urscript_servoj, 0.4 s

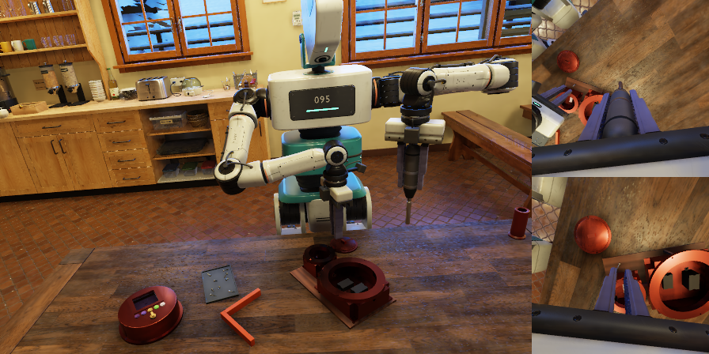R joints 61 12 -80 109 -116 102 -13, 331 10 112, 0 0 -100, 97 24 0, 14. L joints 105 47 -91 112 103 -95 37, 409 192 299, 0 0 -100, 47 88 0, 36. Torso joints 403. Base. Camera 1256 -121 718, -91 -7 -40, -3 99 -10
servoj([1.0625, 0.2093, -1.4022, 1.8976, -2.0332, 1.7716, -0.2200]) # right
rq_move(227) # right
servoj([1.8316, 0.8241, -1.5867, 1.9565, 1.8046, -1.6655, 0.6478]) # left
rq_move(184) # left
set_torso([0.403])
set_base([0.000, 0.000, 0.0000])

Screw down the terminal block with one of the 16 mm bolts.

servoj([1.0626, 0.2141, -1.4964, 1.8588, -2.0599, 1.6708, -0.2257]) # right
rq_move(231) # right
servoj([1.8329, 0.8246, -1.5852, 1.9570, 1.8061, -1.6663, 0.6479]) # left
rq_move(255) # left
